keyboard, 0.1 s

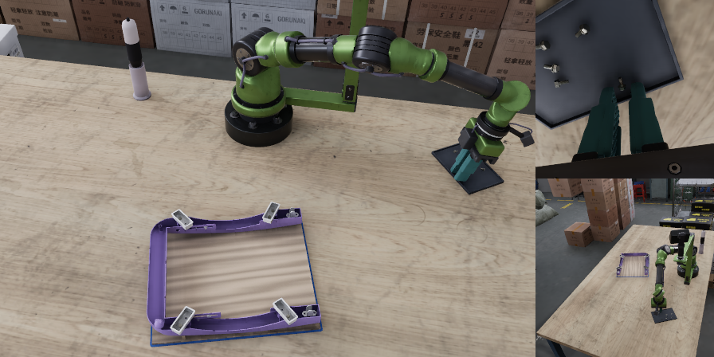R 438 941 948, -27 96 -3, 11 0 -99, 14. Camera 961, 0 71 70, 100 0 0

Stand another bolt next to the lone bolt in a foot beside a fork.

> x3
